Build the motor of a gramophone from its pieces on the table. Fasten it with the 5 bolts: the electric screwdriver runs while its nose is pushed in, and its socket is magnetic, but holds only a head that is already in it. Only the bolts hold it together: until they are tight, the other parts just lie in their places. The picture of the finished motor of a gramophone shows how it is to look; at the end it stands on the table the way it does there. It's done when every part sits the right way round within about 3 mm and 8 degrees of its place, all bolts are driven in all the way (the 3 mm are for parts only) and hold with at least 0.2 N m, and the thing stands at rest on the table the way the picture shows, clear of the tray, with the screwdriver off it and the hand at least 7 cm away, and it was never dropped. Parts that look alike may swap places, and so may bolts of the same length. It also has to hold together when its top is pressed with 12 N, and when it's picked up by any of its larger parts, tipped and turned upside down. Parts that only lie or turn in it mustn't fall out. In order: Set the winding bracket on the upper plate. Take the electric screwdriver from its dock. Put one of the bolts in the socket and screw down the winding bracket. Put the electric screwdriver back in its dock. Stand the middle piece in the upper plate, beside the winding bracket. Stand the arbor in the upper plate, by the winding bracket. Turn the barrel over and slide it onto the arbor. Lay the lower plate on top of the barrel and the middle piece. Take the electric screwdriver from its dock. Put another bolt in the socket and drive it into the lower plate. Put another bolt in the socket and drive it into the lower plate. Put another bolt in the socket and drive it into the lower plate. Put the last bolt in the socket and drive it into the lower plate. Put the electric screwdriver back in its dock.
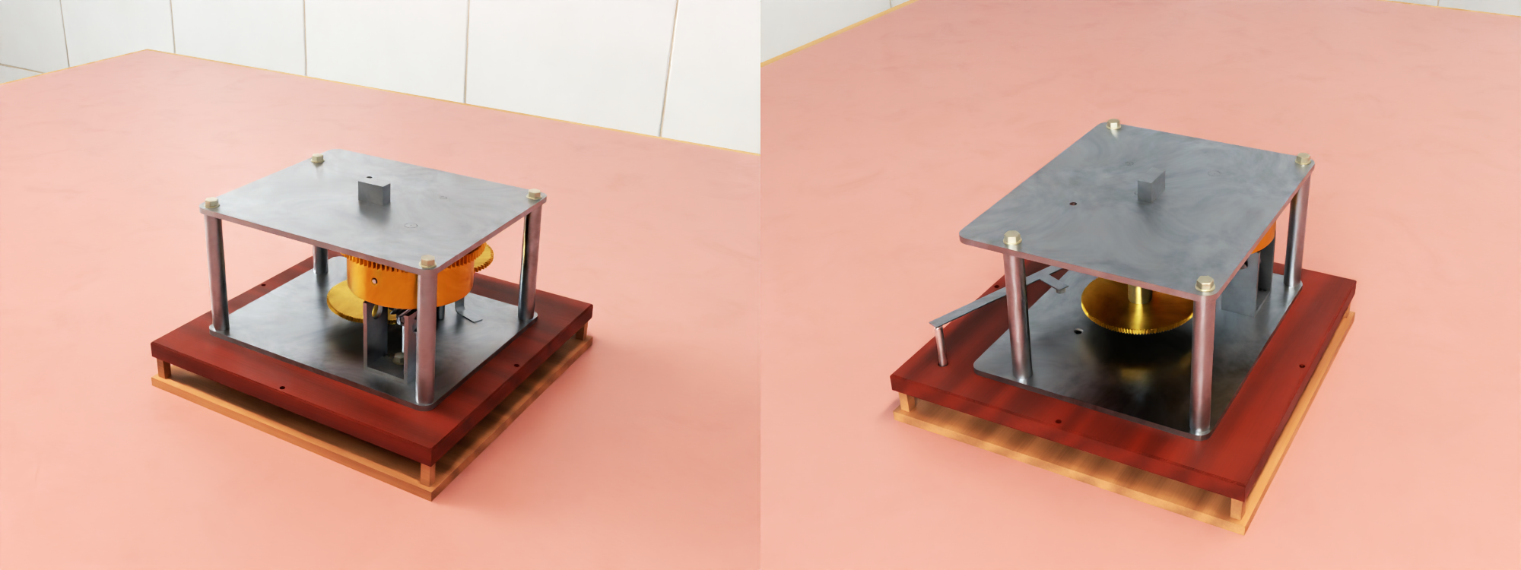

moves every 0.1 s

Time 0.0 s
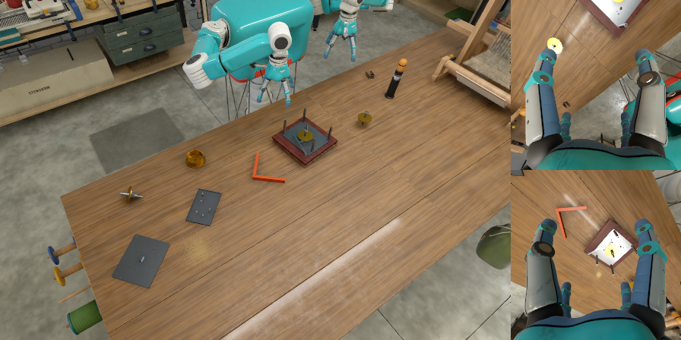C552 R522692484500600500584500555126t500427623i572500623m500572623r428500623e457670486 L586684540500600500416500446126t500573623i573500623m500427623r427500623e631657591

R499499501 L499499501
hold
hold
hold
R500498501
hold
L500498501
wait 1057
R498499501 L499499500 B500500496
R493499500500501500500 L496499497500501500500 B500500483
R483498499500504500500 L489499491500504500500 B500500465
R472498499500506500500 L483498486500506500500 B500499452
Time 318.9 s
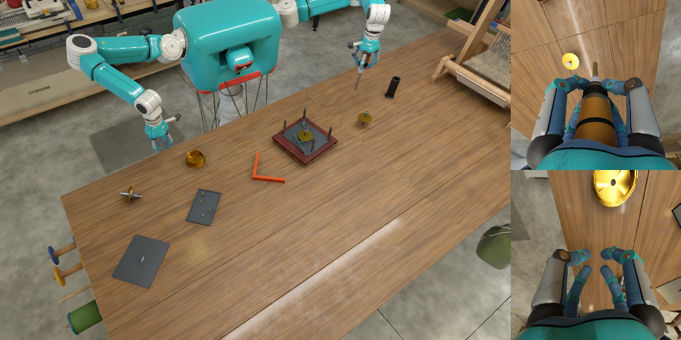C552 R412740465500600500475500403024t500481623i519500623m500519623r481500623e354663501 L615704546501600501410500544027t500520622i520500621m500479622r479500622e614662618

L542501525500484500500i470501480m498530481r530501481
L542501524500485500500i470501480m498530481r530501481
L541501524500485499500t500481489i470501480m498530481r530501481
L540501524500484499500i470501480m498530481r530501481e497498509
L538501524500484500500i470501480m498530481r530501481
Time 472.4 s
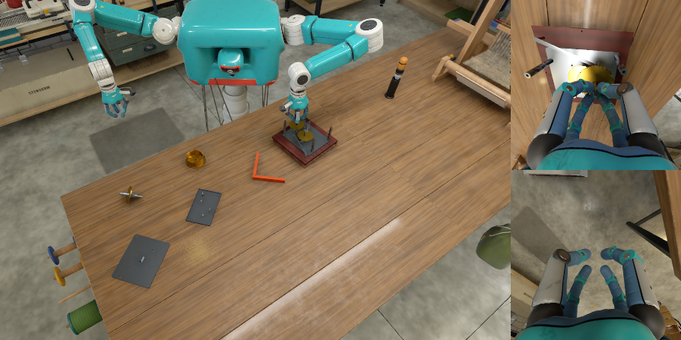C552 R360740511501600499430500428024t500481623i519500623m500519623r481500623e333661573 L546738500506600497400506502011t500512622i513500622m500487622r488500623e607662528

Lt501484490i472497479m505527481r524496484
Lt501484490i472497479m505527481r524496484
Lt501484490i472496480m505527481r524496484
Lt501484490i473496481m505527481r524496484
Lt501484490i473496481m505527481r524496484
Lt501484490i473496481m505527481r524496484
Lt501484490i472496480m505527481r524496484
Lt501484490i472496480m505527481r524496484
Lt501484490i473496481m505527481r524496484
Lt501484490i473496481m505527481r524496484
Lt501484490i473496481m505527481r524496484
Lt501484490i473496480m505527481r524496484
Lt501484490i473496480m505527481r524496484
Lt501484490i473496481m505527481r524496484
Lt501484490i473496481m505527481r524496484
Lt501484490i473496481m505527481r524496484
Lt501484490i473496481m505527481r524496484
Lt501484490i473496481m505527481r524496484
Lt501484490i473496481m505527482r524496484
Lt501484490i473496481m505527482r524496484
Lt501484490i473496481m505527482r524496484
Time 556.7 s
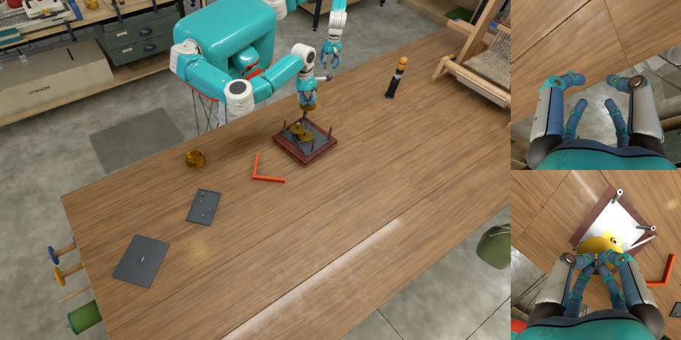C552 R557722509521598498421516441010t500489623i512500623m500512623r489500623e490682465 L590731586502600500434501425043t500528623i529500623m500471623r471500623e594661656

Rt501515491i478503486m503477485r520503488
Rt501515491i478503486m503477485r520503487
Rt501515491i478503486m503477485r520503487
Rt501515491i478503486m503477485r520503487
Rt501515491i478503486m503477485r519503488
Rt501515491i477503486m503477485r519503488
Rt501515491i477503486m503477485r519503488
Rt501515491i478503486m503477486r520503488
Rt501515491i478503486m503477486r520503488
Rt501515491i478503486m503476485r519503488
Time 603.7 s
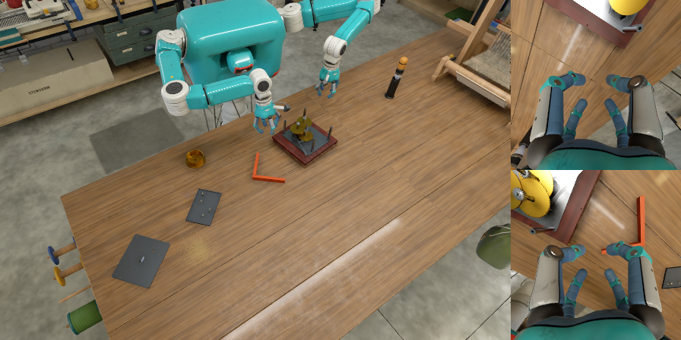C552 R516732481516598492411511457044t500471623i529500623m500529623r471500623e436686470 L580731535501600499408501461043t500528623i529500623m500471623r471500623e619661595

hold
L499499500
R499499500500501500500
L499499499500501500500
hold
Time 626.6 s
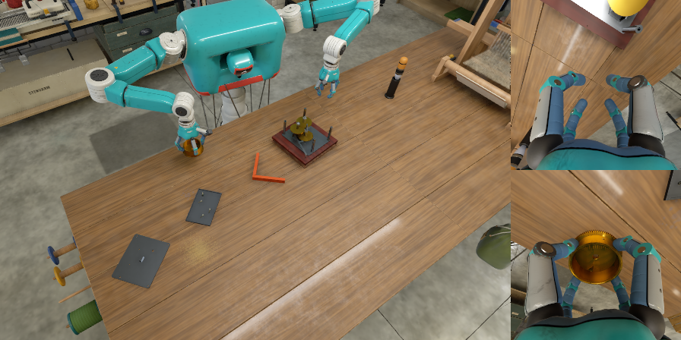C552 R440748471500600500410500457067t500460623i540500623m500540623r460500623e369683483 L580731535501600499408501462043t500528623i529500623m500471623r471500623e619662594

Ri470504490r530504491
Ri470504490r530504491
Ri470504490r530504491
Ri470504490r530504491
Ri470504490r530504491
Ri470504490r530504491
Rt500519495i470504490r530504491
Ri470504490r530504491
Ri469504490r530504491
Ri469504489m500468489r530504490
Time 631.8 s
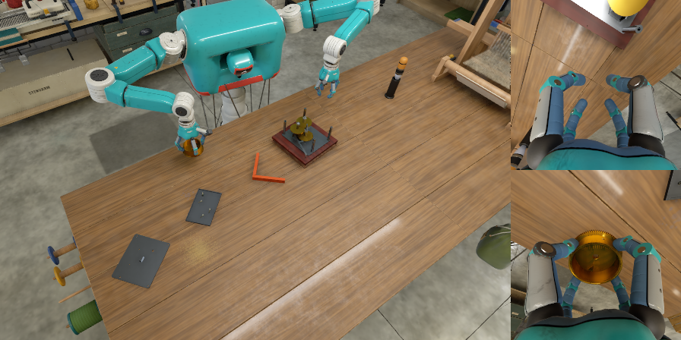C552 R440748471500600500410500457067t500460623i540500623m500540623r460500623e369683483 L580731535501600499408501462043t500528623i529500623m500471623r471500623e619662594

Ri469506489r530506490
Ri469506489r530506490
Rt500518495i469506489r530506490
Ri469506489r530506490
Ri469506489r530506490
Ri469506489r530506490
Ri469506489r530506490
Ri469506489r530506490
Ri469506489r530506490
Ri469506489r530506490
Ri469506489r530506490
Ri469506489r530506490
Ri469506489r530506490
Ri469506489r530506490
Ri469506489r530506490
Ri469506489r530506490
Ri469506489r530506490
Ri469506489r530506490
Ri469506489r530506490
Ri469506489r530506490
Ri469506489r530506490
Ri469506489r530506490
R500495501i469506489r530506490 L500496501t500502500i502500500m500498500r498500500
R500487502i469506489r530506490 L500488501
R500475502i469506489r530506490 L499477499t500505500i505500500m500495500r496500500
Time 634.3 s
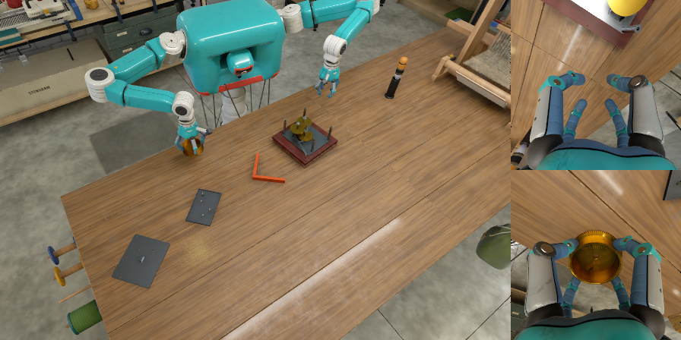C552 R440746471500600500410500457067t500460623i540500623m500540623r460500623e369682483 L580729535501600499408501461046t500530623i530500623m500470623r470500623e619662595

R500461501i469506489r530506490 L498466497499499501500t500505500i505500500m500495500r495500500
R502452499500500499500i469506489r530506490 L496461493499495504500
R512452500502499495500i469506489r530506490 L494469487497484512500t500505500i505500500m500495500r495500500
R524458501505498490500i469506489r530506490 L492482482495474519500i504500500m500496500r496500500
R535469501508497483500i469506489r530506490 L492489479495470523500t500505500i506500500m500494500r495500500
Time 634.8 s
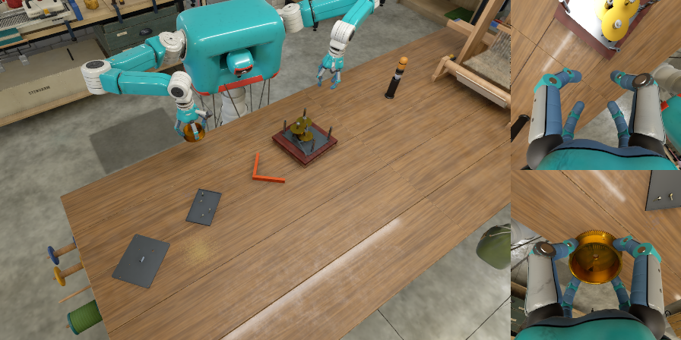C552 R446724471508600504410509456067t500460623i540500623m500540623r460500623e370674483 L576714529485599493420484442059t500537623i536500623m500464623r464500623e618658597

R542478500510496477500i469506489r530506490 L490491476497470525500r496500500
R545483499510496475500i469506489r530506490 L488492475500471526500t500505500i505500500m500495500r494500500e501504499
R546485498509496475500i469506489r530506490 L487492475503473527500i504500500m500496500
R548486500509496474500i469506489r530507490e513517491 L488491475505474528500t500505500i505500500m500495500r494500500
R548486501509496474500i469507489r530507490 L489491475506475528500t500504500i505500500m500496500
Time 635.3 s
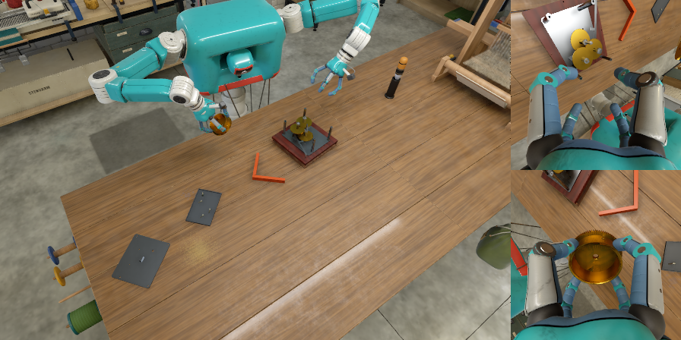C552 R472715471550584523429555456067t500460623i540500623m500540623r460500623e376681478 L569709514447581477477460411072t500543623i542500623m500458623r457500623e619661596

R546485500508497474500i469507489r530507490 L488492475508477529500t500505500i506500500m500494500r495500500
R544486498508498475500i469507489r530507490 L487493475511479530500t500504500r496500500
R544486498507498474500i469507490m500469490r530507491 L487491474512481531500t500505500i505500500m500494500r495500500
R545486499507498474500i469507490r530507491 L486491475513483532500t500504500i504500500r495500500
R547486502507498474500i469507490r530507491 L486492475515486532500t500505500i505500500m500495500r495500500
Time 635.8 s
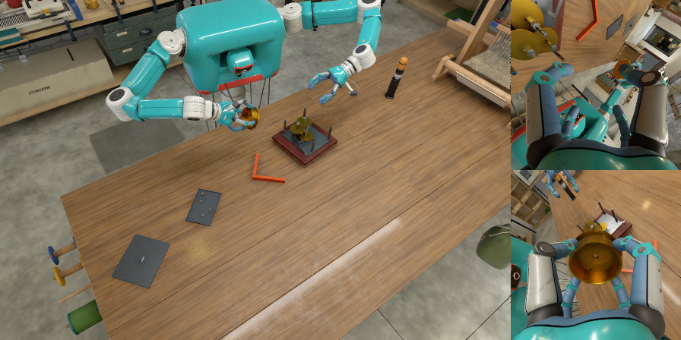C552 R498707469581546536467587463067t500460623i540500623m500540623r459500623e388699474 L562705499420548465532486406086t500550623i549500623m500450623r451500623e620669589

R548486503507499474500i469507489r530507490e535540497 L487493475516488533500t500504500i505500500m500496500r495500500
R546487502507499475500i469507489r530507490 L486494476517490533500t500505500i505500500m500495500r495500500
R540488501506499478500t500517496i469507490r530507491 L485493477517493532500i504500500m500496500
R529490502504500484500i469507490r530507491 L482491477515496529500t500504500i504500500m500496500r496500500e494523475
R517495502502501490500i469507490r530507491 L477493477512498523500m500497500
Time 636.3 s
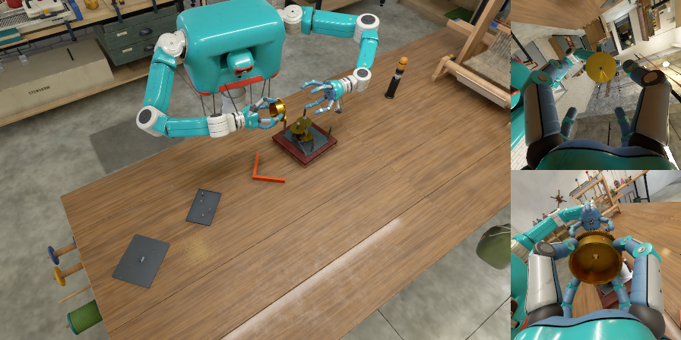C552 R522701470591505541506596473067t500460623i539500623m500540623r459500623e408718475 L553701485408508461539539417098t500556624i556500623m500444623r444500624e618683576

R507496501501501495500i469507489r530507490 L468496477506499513500
Ri470507490r530507491 L463498480
Ri470507489r530507490 L470497487
Ri470507490r530507491 L482497494
Ri469507490r530507491 L492498499
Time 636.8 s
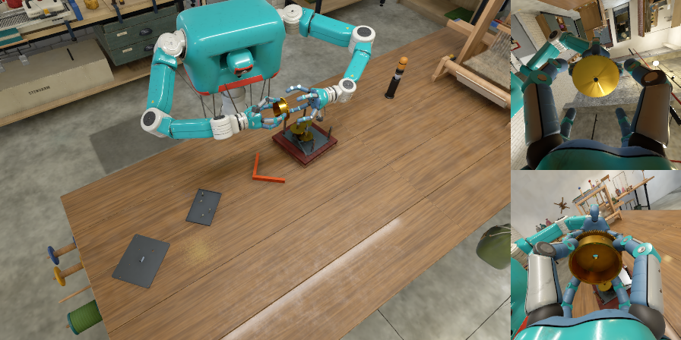C552 R523700470592501540510596474067t500460623i539500623m500540623r459500623e411720475 L538700476408500460535548420101t500557624i557500623m500443623r443500624e613688564

Ri470507490r531507491
R499498501500500499500i470507490r531507490
Ri470507490r531507490
Ri470507490r531507490
Ri470507490r531507490
Ri470507490r531507490 L499498501
Ri470507490r531507490
Ri470507490r531507490
Ri470507490r531507490
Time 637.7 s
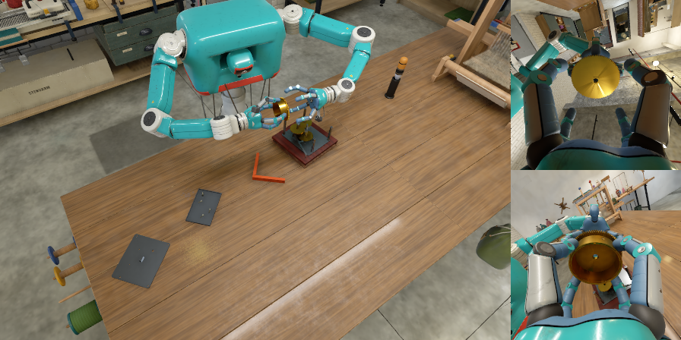C552 R523700470592501540511596474067t500460623i539500623m500540623r459500623e411721476 L537700476408500460535548420101t500557624i557500623m500443623r443500624e613688564

Ri470507490r531507490
Ri470507490r531507490
Ri470507490r531507490
Ri470507490r531507490
Ri470507490r531507490
Ri470507490r531507490
Ri470508490r531508490
Ri470508490r531508490
Ri470508490r531508490
Ri470508490r531508490
Ri470508490r531508490
Ri470508490r531508490
Ri470508490r531508490
Ri470508490r531508490
Ri470508490r531508490
Rt500516496i470508490r531508490
Ri470508490r531508490
Ri470508490r531508490
Ri470508490r531508490
Ri470508490r531508490
Ri470508490r531508490
Ri470508490r531508490
Ri470508490r531508490
Ri470508490r531508490
Ri470508490r531508490
Ri470508490r531508490
Ri470508490r531508490
Ri470508490r531508490
Ri470508490r531508490
Ri470508490r531508490
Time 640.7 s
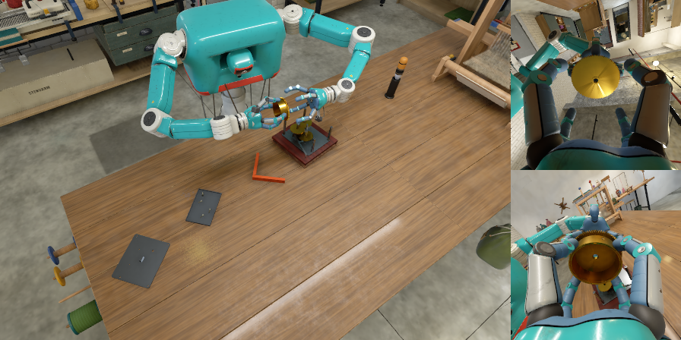C552 R523700470592501540511596474067t500460623i539500623m500540623r459500623e411721476 L537700476408500460535548420101t500557624i557500623m500443623r443500624e613688564

Ri470508490r531508490 L494500499
Ri470508490r531508490 L486501495500501500500
Ri470508490r531508490 L481501492
Ri470508490r531508490 L480500492
Ri470508490r531508490 L483498494
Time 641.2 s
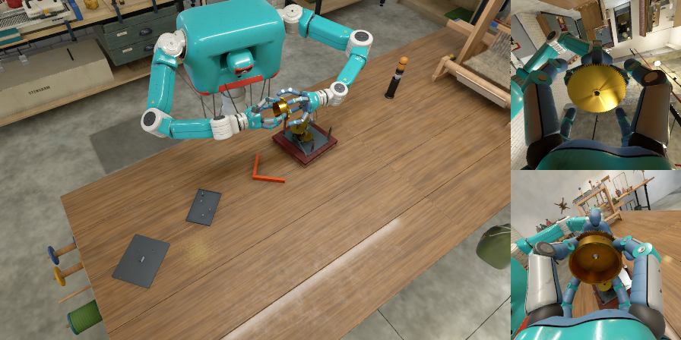C552 R523700470592501540511596474067t500460623i539500623m500540623r459500623e410721476 L529701472408500461534548419101t500557624i557500623m500443623r443500624e610690559

Ri470508490r531508490 L488497496
Ri470508490r531508490 L493498498
Ri470508490r531508490
Ri470508490r531508490 L499498501
Ri470509490r531509490
Ri470509490r531509490
Ri470509490r531509490
Ri470509490r531509490
Ri470509490r531509490
Ri470509490r531509490
Ri470509490r531509490
Ri470509490r531509490 L500499501
Ri470509490r531509490 Lt500495500i497500500m500503500r502500500
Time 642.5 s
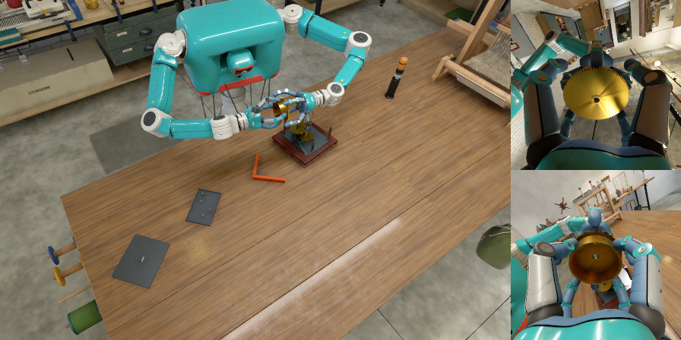C552 R523700470592501540511596474067t500460623i539500623m500540623r459500623e410721476 L527700471408500461534548419101t500557624i557500623m500443623r443500624e608690557

Ri470509490r531509490 L499499501t500487500i489500500m500512500r510500500
Ri470509490r531509490 L499499501i489500500m500512500r511500500
Ri470509490r531509490 Li489500500m500512500r511500500
Ri470509490r531509490 Lt500496500i495500500m500505500r504500500
Ri470509490m500468490r531509490 Lt500504500i495500500m500504500r504500500
Ri470509490r531509490 Lt500506500i498500500
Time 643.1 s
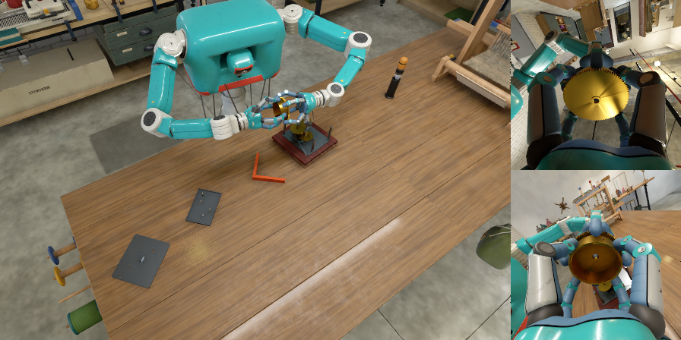C552 R523700470592501540511596474067t500460623i539500623m500540623r459500623e411721476 L527701471408500461534548419076t500546624i544500623m500456623r454500624e608690557

Ri470509490r531509490 Lt500496500i486500498m500515498r515500498
Rt500515497i470509490m500469490r531509490 Lt500482497i471500492m500529492r529500492
Ri470509490r531509490 Lt500475494i465500487m500535487r536500487
Ri470509490m500468490r531509490 Lt500480496i468500489m500532489r532500489
Rt500515496i470509490m500467489r531509490 Lt500487498i476500493m500525493r525500493
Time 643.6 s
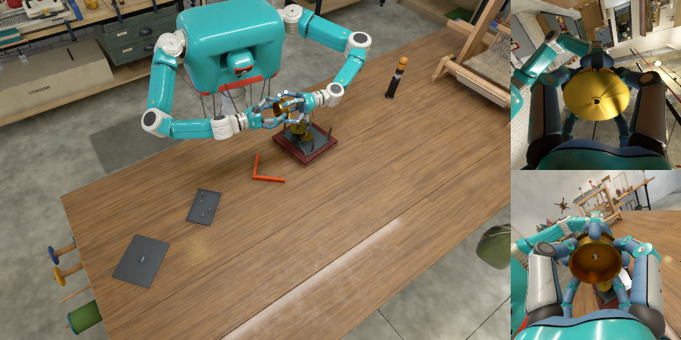C552 R524700470592500540511596474067t500460623i539500623m500540623r459500623e411721476 L526701471408499461534548419069t500543623i539500622m500461623r459500623e608690556

R499498501500500500500i470509489m500468489r531509489 Lt500494500i483500497m500518497r517500497
Ri470509490m500469490r531509490 Lt500497500i488499498m500513498r512499498
R499497501i470509490r530509490 Lt500499500i491499499m500510499r509499499
Ri470509490r530509490 Li492499499m500509499r508499499
Ri470509490r530509490 Lt500496500i489499498m500512498r512499498
Ri470509490r530509490 Lt500493499i486499497m500515496r515499497
Ri470509490r530509490 Li484499497m500517496r516499497
Ri470509490r530509490 Li485499497r516499497
Ri470509490r530509490 Li486499497m500515497r514499497
Ri470509490r530509490 Lt500495500i487499498m500513498r513499498
Ri470509490r530509490 Lt500496500i488499498m500512498r512499498
Ri470509490r530509490 Li489499498r511499498
Ri470509490r530509490 Li488498498r512498498
R499498501t500513497i471505491m500472492r529506491 Lt500495500i487498498m500514497r514498498
Rt500506499i487503498m500487498r513503498 Lt500494500i487498498r514498498
Rt500499500i501500500m500500501r500500501 Li486498498r514498498
Rt500498500i502500500m500501500r498500500 Li486498497r514498497
Rt500497500i502500500m500502500r497500500 Li487498498r514498498
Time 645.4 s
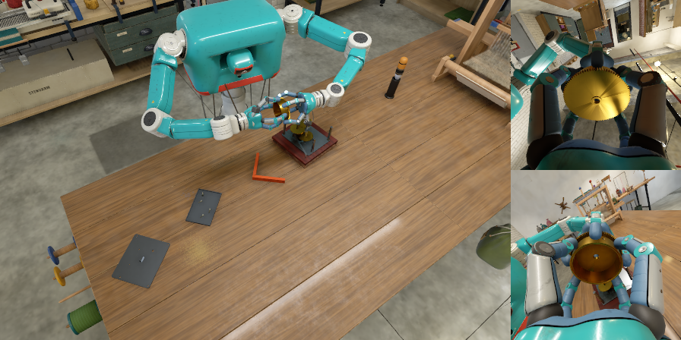C552 R523700470592501540511596474072t500458623i542500623m500544624r457500623e411721476 L527701471408500461534548419071t500545623i540500623m500460623r459500623e608690557

Rt500496500i503500500m500502499r497500499 Lt500495500i487498498r514498498
Ri503500500m500501500r497500500 L499497501i487498497r513498498
Rr498500500 Li486498497r513498498
Rt500499500i503500500m500501500 Lt500493499i485498497m500515497r514498498
Rt500491500i510500500m500510499r491500500 Lt500492499i484498497m500516497r515498497
Rt500488500i513500500m500512499r488500500 Li484498496r515498497
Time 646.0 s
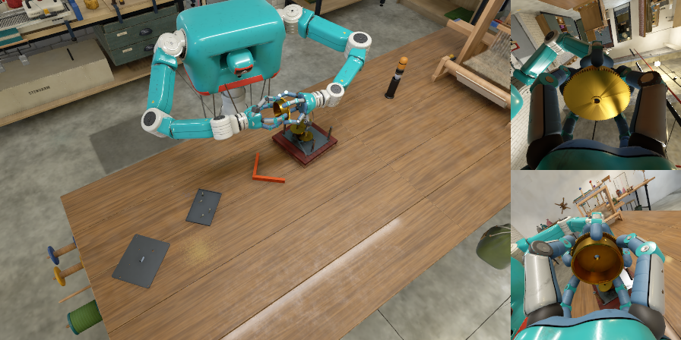C552 R523700470592500540511596474079t500454623i546500623m500546623r454500623e411721476 L527701471408500461534548419071t500545623i540500623m500461623r459500623e608690557

Rm500510500 Lt500494500i486498497m500514497r514498498
Lt500495500i487498498m500513497r513498498
Lt500496500i488498498r512498499
Lt500495500i487498498r513498498
Rt500499501 Lt500493500i485498497m500514497r514498498
Lt500492499i484497497m500515497r515497497
Li483497497m500516497r516497497
Li484497497m500515497r515497497
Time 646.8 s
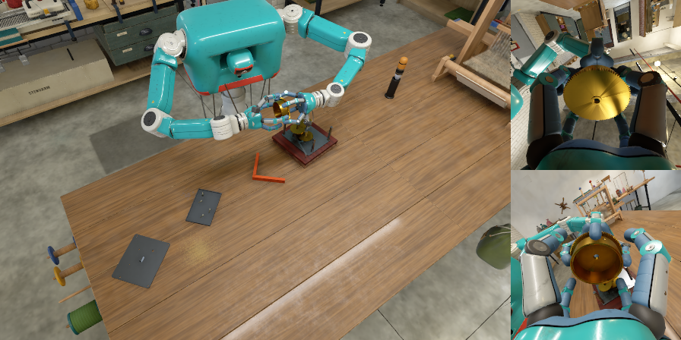C552 R523700470592500540511596474103t500442623i558500623m500558623r443500623e411721476 L527701471408500461534548419071t500545623i540500623m500461623r459500623e608690556

R493498498 Lt500494500i486497497m500514497r514497498
R484497494 L500498501t500495500i487497498m500513497r513497498
R473498489499500501500 L505498503t500496500i487497498m500512498r512497498
R465499487499500503500 L514499507i486497497m500513497r512497498
R467501488494499512500 L516500509503500493500t500493500i485497497m500515497r514497498
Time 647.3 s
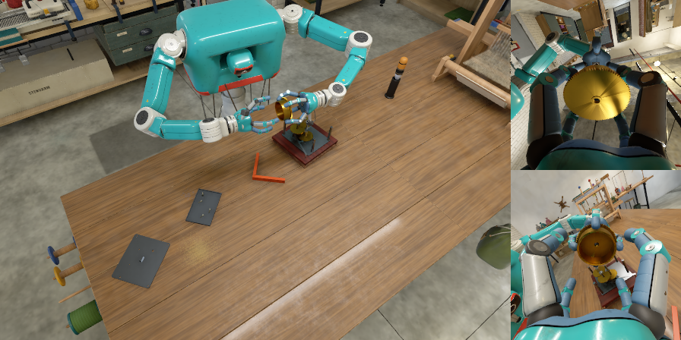C552 R513700465592503540509596473103t500442624i558500623m500558623r443500623e402720476 L530701472408500461534548419071t500546623i541500623m500461623r459500623e609690558

R474503490488499526500 L513501509507500484500i484497497r515497498
R478506490484500533500 L511501507510500478500i484497497r515497498
R479509490484500535500 L511504506511500475500i484497497m501515497r515497498
R479510491484500536500 L510505505511500473500t500493499i484497497m501515497r514497497e484441496
R479509493484500535500 L509506504512500473500i484497497m501515497r514497497
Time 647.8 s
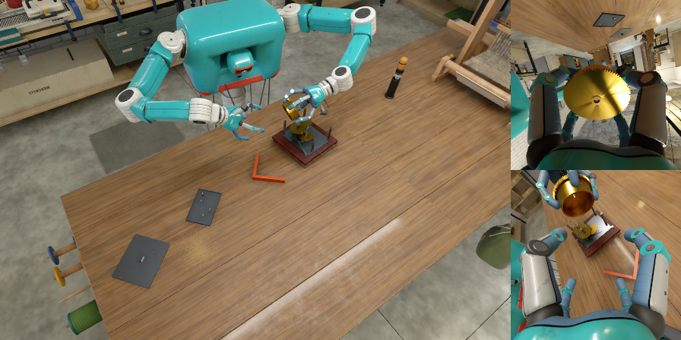C552 R500707459571563532456575450103t500442624i558500623m500558623r443500623e397691470 L537705476417543465553544427071t500546623i541500623m500461623r459500623e607663560

R480509494484500535500 L509505504512500473500i484497497m501515497r514497497
R481509493483500535500 L509505505512500473500i485497497r514497497
R482509493484500534500 L508505505512500473500t500494500i486497498m501514497r513497498
R483508494486500532500 L508505504511500473500i486497498m501514497r513497498
R486506496488500525500 L507506503511501473500i486497498m501514497r513497498
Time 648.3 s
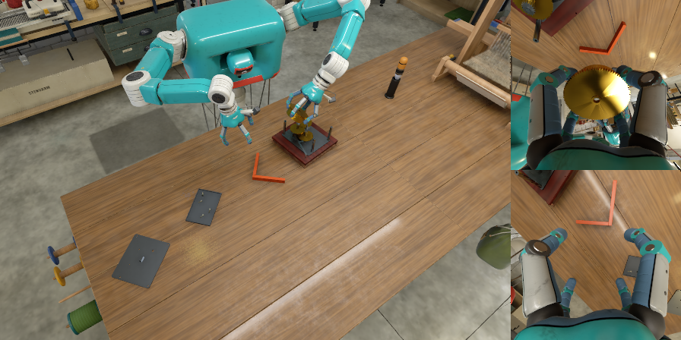C552 R488713454516598508425517436102t500442624i558500623m500558623r443500623e410673468 L543711478450584479572526436071t500546623i541500623m500461623r459500623e590640554

R491503497491500517500 L508506504512500473500t500493500i484497497m501515497r514497498e453476482
R495501498496500509500 L507506505511500474500t500492499i483497496m501516496r515497497
R498500500499500503500 L506505505510500476500i483497496m501516496r516497497e464492484
L505504504508500481500i483497496m501516496r516497497e478501486
L503502503506500487500i485497497m501515497r515497497e489505490
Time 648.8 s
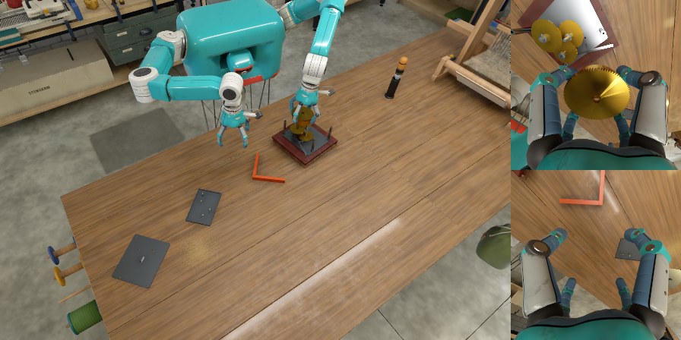C552 R485715453500600500423500436103t500442624i558500623m500558623r443500623e414671468 L547715480491599496579505439071t500546623i540500623m500461623r459500623e570633546

L501500502503500493500t500494500i486498497m501514497r514497497
Li486498498m501513497r513498498
Li487498498m501513497r513498498
L499498501i485498497m501514497r514498498
Lt500492499i484498496m501515496r515497497
Li483498496m501516496r516497497
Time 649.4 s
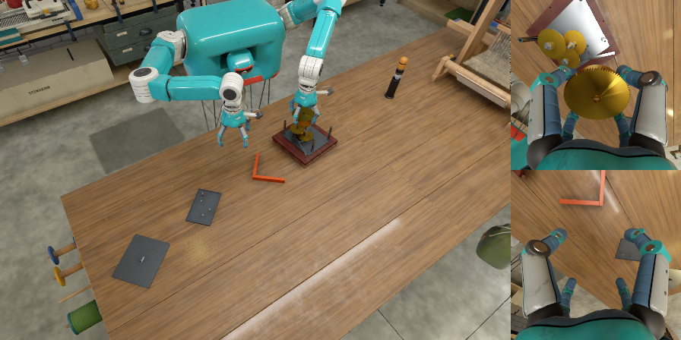C552 R485715453500600500424500436103t500442624i558500623m500558623r443500623e414671468 L548716480500600500579500439071t500546623i540500623m500461623r459500623e568634544

R499498501 Li483498496m501516496r516498497
Li485498497m501515497r515498497
Lt500494500i486498497m501514497r514498497
Li486498497m501514497r514498497
Li487498498m501513497r513498498
Li485498497m501514497r514498498
Li485498497m501514497r514498498
Lt500492499i484498496m501515496r515498497
Li483498496m501516496r516498496
Li483498496m501516496r516498496
Li485498497m501515497r515498497
Lt500493500i486498497m501514497r514498498
